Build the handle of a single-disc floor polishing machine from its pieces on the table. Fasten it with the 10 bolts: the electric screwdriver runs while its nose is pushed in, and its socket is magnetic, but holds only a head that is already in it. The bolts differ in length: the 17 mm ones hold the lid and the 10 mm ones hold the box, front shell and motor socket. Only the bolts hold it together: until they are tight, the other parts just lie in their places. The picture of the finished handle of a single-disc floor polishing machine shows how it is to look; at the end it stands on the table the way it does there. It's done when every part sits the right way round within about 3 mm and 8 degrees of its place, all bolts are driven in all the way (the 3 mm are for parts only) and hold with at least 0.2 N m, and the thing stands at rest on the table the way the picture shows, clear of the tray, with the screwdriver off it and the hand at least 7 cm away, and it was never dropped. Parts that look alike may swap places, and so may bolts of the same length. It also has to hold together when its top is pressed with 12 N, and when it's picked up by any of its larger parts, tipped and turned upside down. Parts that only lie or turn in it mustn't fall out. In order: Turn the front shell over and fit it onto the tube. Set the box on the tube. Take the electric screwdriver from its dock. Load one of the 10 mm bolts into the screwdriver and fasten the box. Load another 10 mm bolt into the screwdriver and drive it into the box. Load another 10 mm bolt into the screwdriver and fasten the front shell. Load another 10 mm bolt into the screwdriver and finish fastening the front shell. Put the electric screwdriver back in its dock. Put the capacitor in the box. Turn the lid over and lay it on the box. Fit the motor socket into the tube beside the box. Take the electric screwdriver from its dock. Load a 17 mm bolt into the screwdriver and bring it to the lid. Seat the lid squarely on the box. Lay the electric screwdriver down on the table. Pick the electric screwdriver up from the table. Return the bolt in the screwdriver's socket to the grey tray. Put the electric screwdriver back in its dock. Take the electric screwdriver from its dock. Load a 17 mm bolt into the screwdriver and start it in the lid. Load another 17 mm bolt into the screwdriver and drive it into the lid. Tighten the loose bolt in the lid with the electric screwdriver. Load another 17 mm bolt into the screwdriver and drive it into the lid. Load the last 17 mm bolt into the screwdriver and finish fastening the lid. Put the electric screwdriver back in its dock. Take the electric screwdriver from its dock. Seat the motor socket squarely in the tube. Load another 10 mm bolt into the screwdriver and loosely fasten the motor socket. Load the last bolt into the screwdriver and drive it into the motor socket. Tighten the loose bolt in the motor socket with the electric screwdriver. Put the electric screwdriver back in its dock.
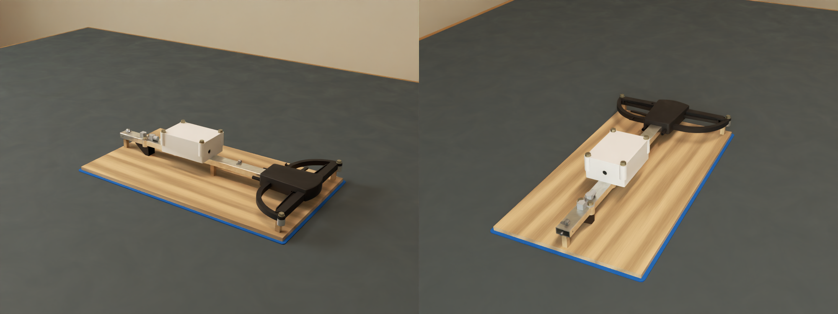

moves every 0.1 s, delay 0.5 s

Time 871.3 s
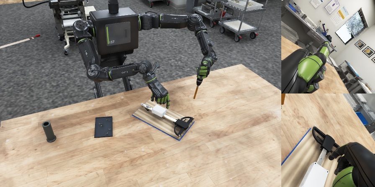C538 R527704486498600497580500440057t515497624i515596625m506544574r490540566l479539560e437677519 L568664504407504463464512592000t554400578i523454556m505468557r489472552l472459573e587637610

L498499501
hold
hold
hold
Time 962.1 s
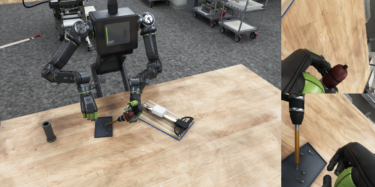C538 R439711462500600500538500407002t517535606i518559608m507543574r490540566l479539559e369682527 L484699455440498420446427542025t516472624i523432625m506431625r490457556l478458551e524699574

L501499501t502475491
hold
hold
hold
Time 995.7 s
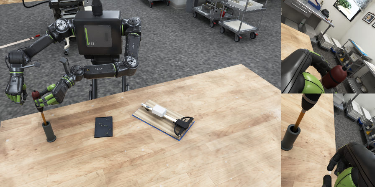C538 R353686466500600500503500400002t517535606i518559608m507543574r490540566l479539559e320671550 L385663443410523463463502593025t514472624i523432625m506431625r490457556l478458551e485665521

L502528502e498508503
L502524501e498505502
L502518501
L501513501
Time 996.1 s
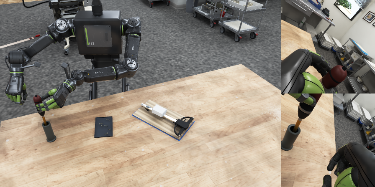C538 R353687466500600500503500400002t517535606i518559608m507543574r490540566l479539559e320671550 L385674444410523463463502593025t515472624i523432625m506431625r490457556l478458551e484670523

L501507501
L501504501
hold
hold
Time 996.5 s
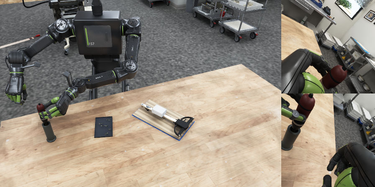C538 R353687466500600500503500400002t517535606i518559608m507543574r490540566l479539559e320671550 L385685444410523463463502593025t515472624i523432625m506431625r490457556l478458551e484673524

L501498501
hold
hold
Lt504478492i499511497m500511496
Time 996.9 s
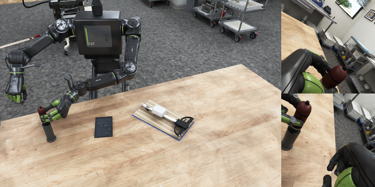C538 R353687466500600500503500400002t517535606i518559608m507543574r490540566l479539559e320671550 L385687444410523463463502593025t514472624i523432625m506431625r490457556l478458551e483675525

Lt501491498i500504499m500505499
Lt500501500i500499500m500499500
Lt500503500i500497500m500497500
hold
hold
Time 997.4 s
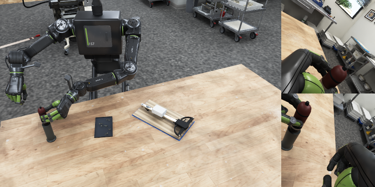C538 R353687466500600500503500400002t517535606i518559608m507543574r490540566l479539559e320671550 L385687444410523463463502593026t515472624i523432625m506431625r490457556l478458551e483675525

Lt500505500i500496500m500496500r500500501
Lt500508500i500494500m500495500r500503503l500500503
Lt501507500r500502506l500501503
Lr500501504l501502506
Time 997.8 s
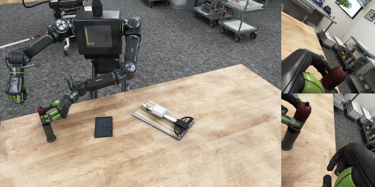C538 R353686466500600500503500400002t517535606i518559608m507543574r490540566l479539559e320671550 L385687444410523463463502593032t514475624i523430625m506428625r490457556l478458551e483675525

Lt501503500i500497500m500497500r500500503l500501503
Lt500506500i500494500m500494500r500500502l500500503
Lr500500502l500500502
Lr500500502
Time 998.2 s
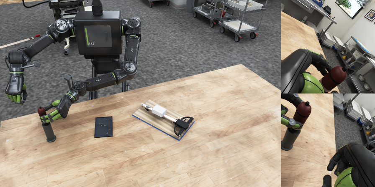C538 R353687466500600500503500400002t517535606i518559608m507543574r490540566l479539559e320671550 L385687444410523463463502593043t514482624i523424625m506424625r490460559l478459553e483675525

Lr500500502
Lr500500502l500500501
Lr500500502
L505498503l501501501
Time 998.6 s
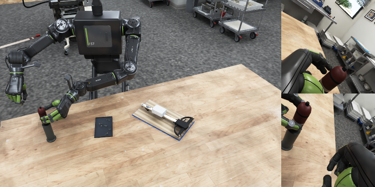C538 R353686466500600500503500400002t517535606i518559608m507543574r490540566l479539559e320671550 L385687444410523463463502593055t515488624i523418625m506418625r490460563l478460558e483675525

L511497505
L519495508e518507503
L524493510e523513507
L527492511
L527491511
L523492509
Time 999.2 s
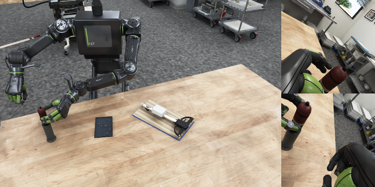C538 R353687466500600500503500400002t517535606i518559608m507543574r490540566l479539559e320671550 L386687444410523463463502593056t515489624i523418625m506418625r490460566l479461559e485676525

L516494507
L509496505
hold
hold
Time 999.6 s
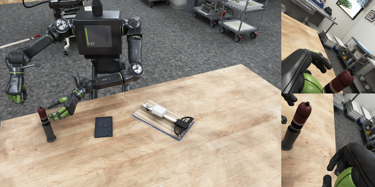C538 R353687466500600500503500400002t517535606i518559608m507543574r490540566l479539559e320671550 L397684448410523463462502593056t515489624i523418625m506418625r490460566l479461560e497679528

hold
hold
hold
hold
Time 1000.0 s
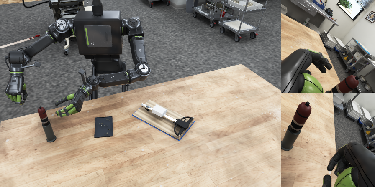C538 R353686466500600500503500400002t517535606i518559608m507543574r490540566l479539559e320671550 L402682450410523463463502593056t515489624i523418625m506418625r490460566l479461560e502679528

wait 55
L501498501
L501491501
L501483501
L502472501
L501464501e503477489
L501465501
L501474501
L501486501
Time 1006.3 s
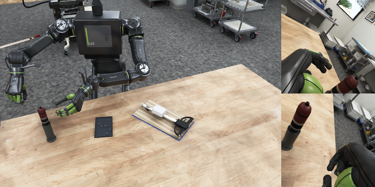C538 R353687466500600500503500400002t517535606i518559608m507543574r490540566l479539559e320671550 L402679450410523463463502593056t515489624i523418625m506418625r490460566l479461560e502678527

L501493501
hold
L501499501
hold
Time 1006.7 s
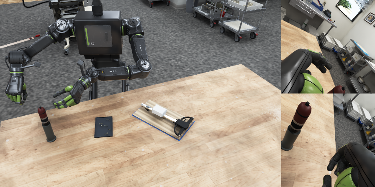C538 R353686466500600500503500400002t517535606i518559608m507543574r490540566l479539559e320671550 L402667450410523463463502593056t515489624i523418625m506418625r490460566l479461560e503670524

B502495500
B506484500
B511472500
B513467500
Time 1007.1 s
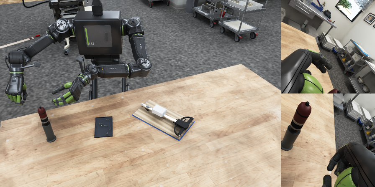C538 R353686466500600500503500400002t517535606i518559608m507543574r490540566l479539559e320671550 L402665450410523463463502593056t515489624i523418625m506418625r490460566l479461560e503669524

B511472500
B506485500
hold
hold
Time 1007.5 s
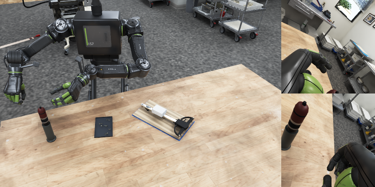C538 R348686464499600500503500400002t517535606i518559608m507543574r490540566l479539559e314671548 L398665448410523463463502593056t515489624i523418625m506418625r490460566l479461560e497669521

hold
hold
hold
hold
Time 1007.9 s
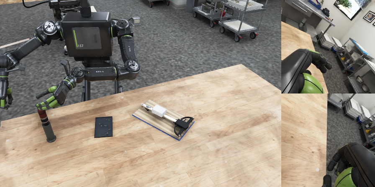C538 R338687459500600500503500400002t517535606i518559608m507543574r490540566l479539559e306671544 L387665444410523463463502593056t515489624i523418625m506418625r490460566l479461560e490669518

hold
hold
hold
hold
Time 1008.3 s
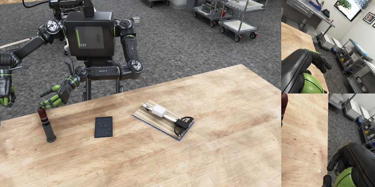C538 R340687460500600500503500400002t517535606i518559608m507543574r490540566l479539559e306671544 L389665445410523463463502593056t515489624i523418625m506418625r490460566l479461560e490669518

Lt505498501i501495500m500499501
Lt528483500i503478498m500485502r500503507l500500502
Lt549458487i506460489m500462499r498490536l499498519
Lt546437469i508452477m500442484r492447553l489472543
